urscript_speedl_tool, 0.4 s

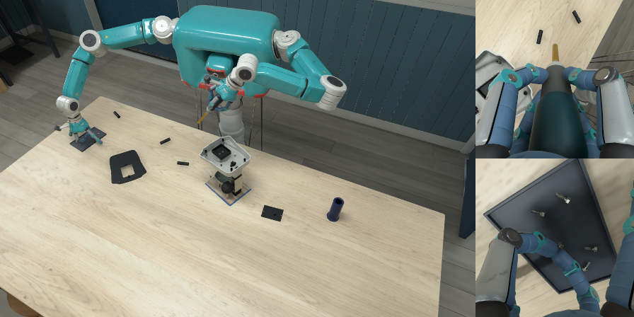R -756 1063 1108, 0 100 0, 32 0 95, 0, tips 0 -6 111, 88 0 115, 0 6 111, -88 0 115. L -95 723 932, -55 82 18, -63 -55 55, 22, tips 0 20 122, 17 0 123, 0 -16 123, -18 0 123. Base. Camera 1079, -1 74 67, 100 1 0

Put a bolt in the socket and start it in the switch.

speedl(in_tool([-0.151, 0.011, -0.097, 0.06, -0.26, -0.92]), a=5) # right
rq_move(255) # right
set_thumb([0.000, 0.006, -0.005]) # right
set_index([-0.009, 0.000, 0.005]) # right
set_middle([0.000, -0.008, -0.006]) # right
set_ring([0.010, 0.000, 0.008]) # right
speedl(in_tool([0.000, 0.000, 0.000, 0.00, 0.00, 0.00]), a=5) # left
rq_move(239) # left
set_thumb([0.000, 0.000, 0.000]) # left
set_index([0.000, 0.000, 0.000]) # left
set_middle([0.000, 0.000, 0.000]) # left
set_ring([0.000, 0.000, 0.000]) # left
set_base([0.000, 0.000, 0.000])
